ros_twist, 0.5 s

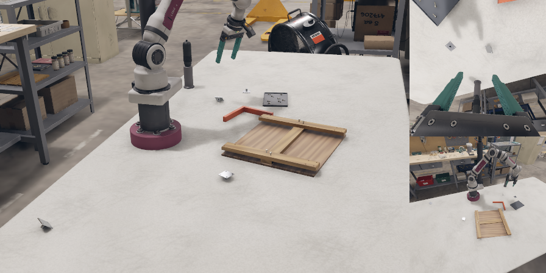R 124 431 931, -31 19 -93, -53 -85 0, 70. Camera 624 -1317 1419, -30 86 -41, 95 31 -4

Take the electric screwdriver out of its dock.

twist: {linear: {x: -0.177, y: 0.130, z: 0.009}, angular: {x: -0.06, y: -0.12, z: 0.37}}
gripper: {position: 0.070}
